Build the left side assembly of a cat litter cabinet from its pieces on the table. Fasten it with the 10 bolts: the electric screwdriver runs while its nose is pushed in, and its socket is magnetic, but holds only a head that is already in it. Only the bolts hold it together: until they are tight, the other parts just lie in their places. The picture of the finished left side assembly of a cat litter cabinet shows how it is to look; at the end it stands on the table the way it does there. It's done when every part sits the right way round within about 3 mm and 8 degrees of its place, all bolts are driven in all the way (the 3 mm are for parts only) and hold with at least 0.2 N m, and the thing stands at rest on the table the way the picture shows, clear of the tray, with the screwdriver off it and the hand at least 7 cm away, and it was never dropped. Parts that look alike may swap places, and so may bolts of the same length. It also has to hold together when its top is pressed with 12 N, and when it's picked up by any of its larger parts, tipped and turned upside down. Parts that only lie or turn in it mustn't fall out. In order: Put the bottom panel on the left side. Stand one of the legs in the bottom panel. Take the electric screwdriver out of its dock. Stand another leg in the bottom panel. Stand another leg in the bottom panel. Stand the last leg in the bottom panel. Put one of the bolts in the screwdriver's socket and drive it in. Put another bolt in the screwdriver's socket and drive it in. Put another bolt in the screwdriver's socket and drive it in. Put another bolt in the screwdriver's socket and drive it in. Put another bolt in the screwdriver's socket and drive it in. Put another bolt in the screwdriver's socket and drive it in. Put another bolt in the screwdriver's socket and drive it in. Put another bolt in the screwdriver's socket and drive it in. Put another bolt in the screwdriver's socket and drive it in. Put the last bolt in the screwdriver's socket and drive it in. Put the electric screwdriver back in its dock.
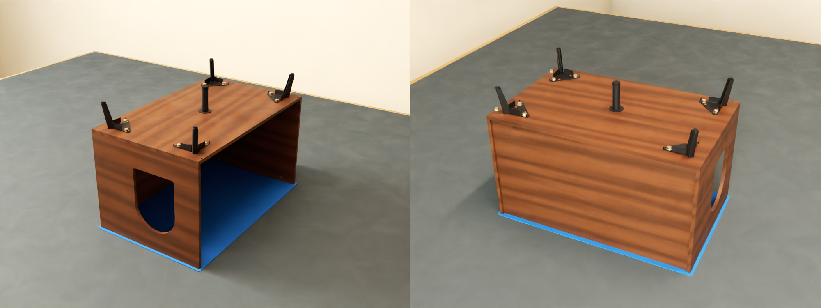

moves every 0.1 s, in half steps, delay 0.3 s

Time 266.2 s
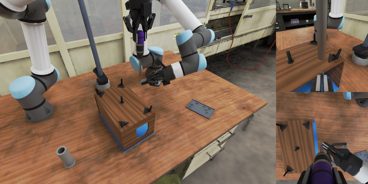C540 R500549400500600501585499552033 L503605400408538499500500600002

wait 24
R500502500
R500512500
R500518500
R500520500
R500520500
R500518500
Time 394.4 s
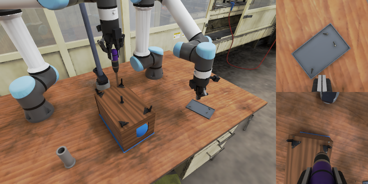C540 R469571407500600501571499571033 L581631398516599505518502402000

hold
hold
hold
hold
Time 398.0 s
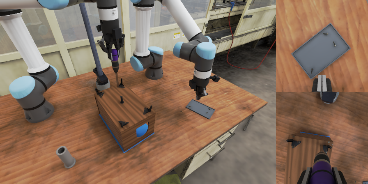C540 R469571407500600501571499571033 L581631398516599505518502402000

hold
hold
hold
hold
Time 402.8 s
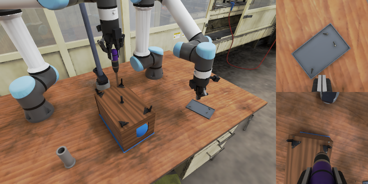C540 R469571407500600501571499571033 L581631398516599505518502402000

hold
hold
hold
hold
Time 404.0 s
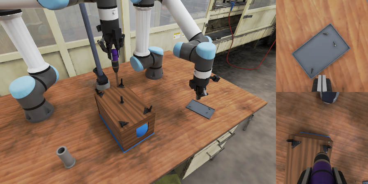C540 R469571407500600501571499571033 L581631398516599505518502402000

hold
hold
hold
hold
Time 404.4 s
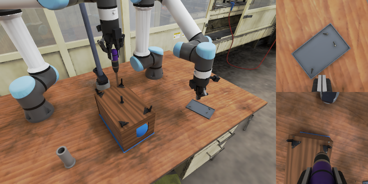C540 R469571407500600501571499571033 L581631398516599505518502402000

hold
hold
hold
hold
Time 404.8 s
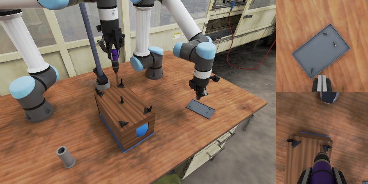C540 R469571407500600501571499571033 L581631398516599505518502402000

hold
hold
hold
hold
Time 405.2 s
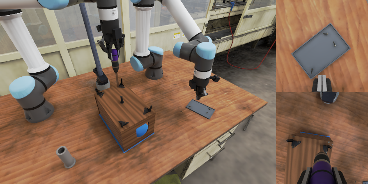C540 R469571407500600501571499571033 L581631398516599505518502402000

hold
hold
hold
hold
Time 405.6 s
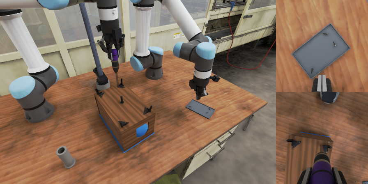C540 R469571407500600501571499571033 L581631398516599505518502402000

hold
hold
hold
hold
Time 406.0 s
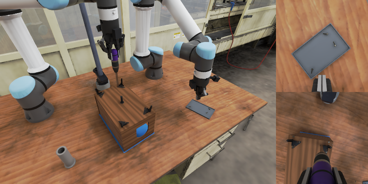C540 R469571407500600501571499571033 L581631398516599505518502402000

hold
hold
hold
hold
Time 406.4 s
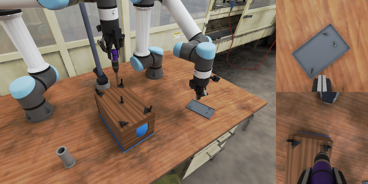C540 R469571407500600501571499571033 L581631398516599505518502402000

hold
hold
hold
hold
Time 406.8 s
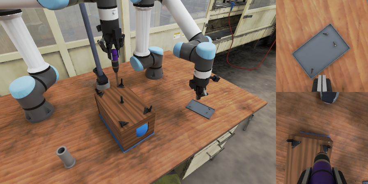C540 R469571407500600501571499571033 L581631398516599505518502402000

hold
hold
R500498500
R500484500
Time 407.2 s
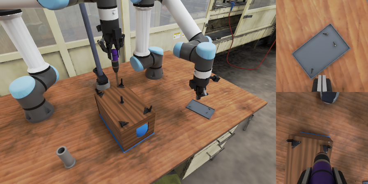C540 R469571407500600501571499571033 L581631398516599505518502402000

R500468500
R500454500
R501452498
R500456500500504500500
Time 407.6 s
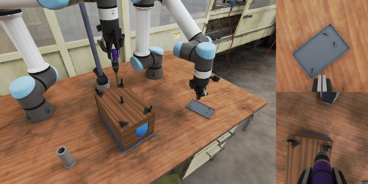C540 R469569407500600501571499571033 L581631398516599505518502402000

R500464500500510500500
R500478500500518500500
R499492502500524500500
R499498502500524500500
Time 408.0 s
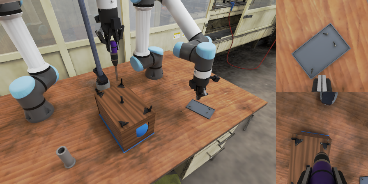C540 R469560407501600501572499569033 L581631398516599505518502402000

R499498502500520500500
R500502500500516500500
R500504500500510500500
hold
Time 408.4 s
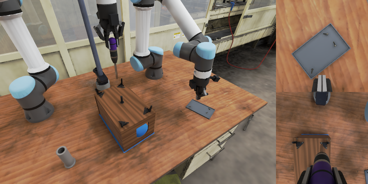C540 R469558407501600501583499556033 L581631398516599505518502402000

hold
hold
hold
hold
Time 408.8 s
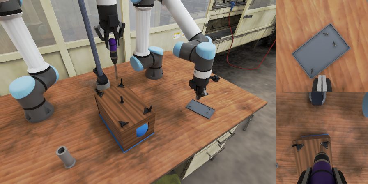C540 R469559407501600501586499551033 L581631398516599505518502402000

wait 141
R500504500500496500500
R500510500500492500500
R500518500500488500500
R500522500500482500500
R500524500500480500500
R500524500500480500500
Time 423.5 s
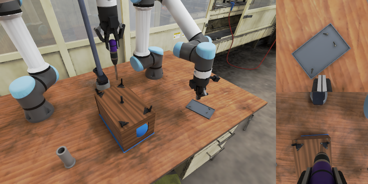C540 R469562407501600501583499556033 L581631398516599505518502402000

R500524500500482500500
R500522500498482499500
R500520500498484499500
R500514500500490500500
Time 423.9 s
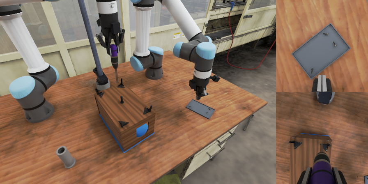C540 R469567407500600501574499567033 L581631398516599505518502402000

R498508499
R500504500500498500500
R500502500500492500500
R500500500500488500500
